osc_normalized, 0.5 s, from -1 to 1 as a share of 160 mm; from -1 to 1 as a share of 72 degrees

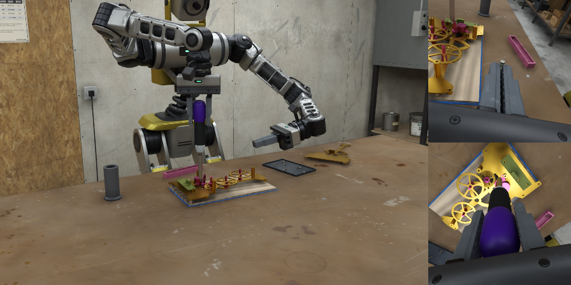R 539 -195 210, -1 1 -100, -50 -86 0, 35. L 456 45 96, -17 -96 -21, -99 17 0, 2. Base. Camera 1568 -702 450, -85 46 -25, 47 88 -1

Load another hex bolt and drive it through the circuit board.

[0.007, 0.003, -0.060, 0.000, 0.000, 0.000, 0.55, 0.000, 0.000, 0.000, 0.000, 0.000, 0.000, 0.95, 0.000, 0.000, 0.000]
